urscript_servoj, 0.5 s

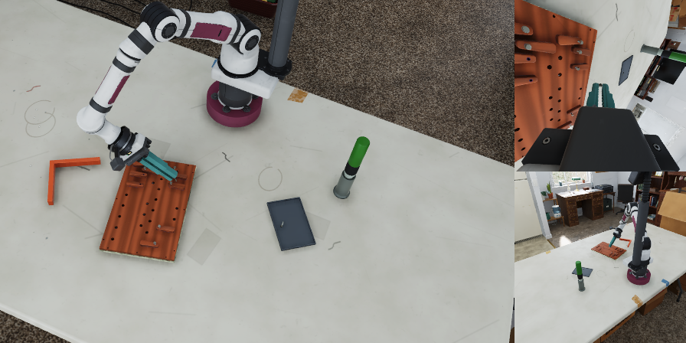R joints 27 52 88 -114 -95 -41, 371 -27 97, -15 75 -65, -30 59 75, 6. Camera 1062 356 1255, -56 -13 -82, -37 92 11
servoj([0.4732, 0.9125, 1.5327, -1.9910, -1.6496, -0.7125])
rq_move(236)

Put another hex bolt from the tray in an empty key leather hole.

servoj([0.2845, 0.9493, 1.2572, -2.4879, -1.7880, -0.2680])
rq_move(255)
